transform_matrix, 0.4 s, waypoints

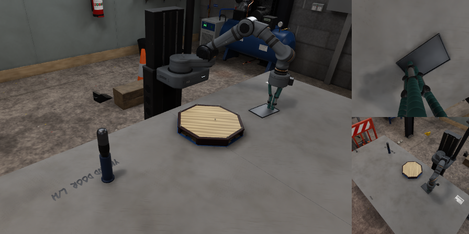R 578 219 19, 0 0 -100, 3 -100 0, 11. Base. Camera 1183 -1043 715, -63 58 -52, 66 75 4
matrix: 1.000 0.028 -0.003 0.578 0.028 -1.000 -0.003 0.219 -0.003 0.002 -1.000 0.019; gripper: 0.011
base: 0.000 0.000 0.000

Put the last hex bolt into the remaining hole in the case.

matrix: 0.999 0.054 -0.003 0.577 0.054 -0.999 -0.003 0.220 -0.003 0.002 -1.000 0.013; gripper: 0.000
